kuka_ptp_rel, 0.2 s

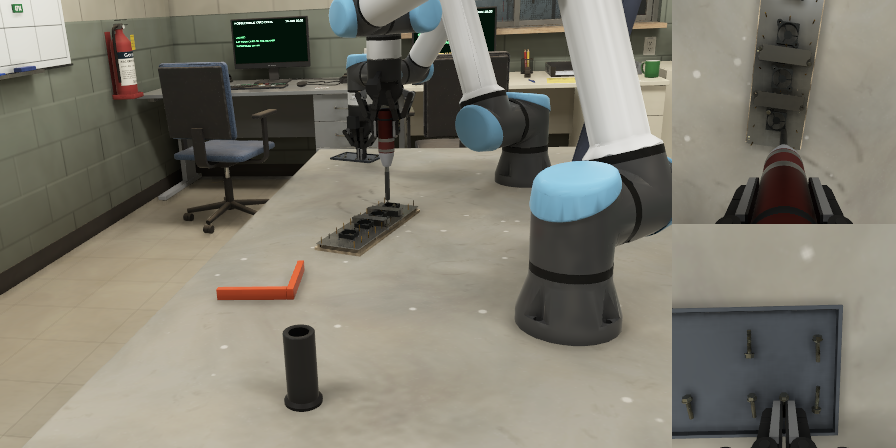R joints -43 21 117 138 89 -109, 532 -667 28, 1 2 -100, -91 40 0, 2. L joints 46 19 89 108 90 -54, 388 -117 204, 0 -1 -100, 98 -18 0, 36. Camera 209 1367 463, 19 -93 -31, -98 -18 -5

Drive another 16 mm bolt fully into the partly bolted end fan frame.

R: GRIP(1.0)
L: PTP_REL {A1 -0.08, A2 0.08, A3 -0.05, A4 0.03, A5 0.00, A6 -0.08}
L: GRIP(26.7)
